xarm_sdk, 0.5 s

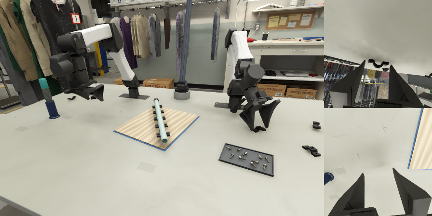R 399 -296 114, -7 0 -100, -1 100 0, 75. L 274 391 15, 61 43 -67, -58 82 0, 64. Camera 971 268 381, -84 -35 -41, -37 93 -4
right.set_servo_cartesian([398.8, -296.1, 114.4, 179.9, -3.9, -179.2])
right.set_gripper_position(850)
left.set_servo_cartesian([274.4, 391.4, 14.8, 179.6, 48.0, -145.1])
left.set_gripper_position(730)

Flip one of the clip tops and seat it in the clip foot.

right.set_servo_cartesian([398.7, -296.0, 114.4, 179.9, -3.9, -179.2])
left.set_servo_cartesian([275.1, 392.0, 24.5, 179.5, 33.2, -145.4])
